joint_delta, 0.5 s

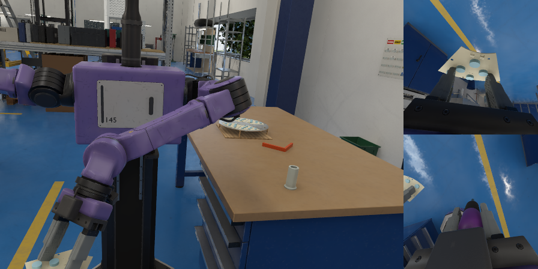R joints 144 81 57 120 -46 -115 86, 446 -358 283, 25 -5 -97, -18 -98 1, 37. L joints 101 4 67 80 -86 -48 56, 578 -131 121, 43 -39 -82, 66 75 -1, 57. Torso joints 694. Base. Camera 1075 -15 523, -92 24 -29, 23 97 8

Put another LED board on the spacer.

R503501501502503496503463 L502500500504499500504490 B457500500
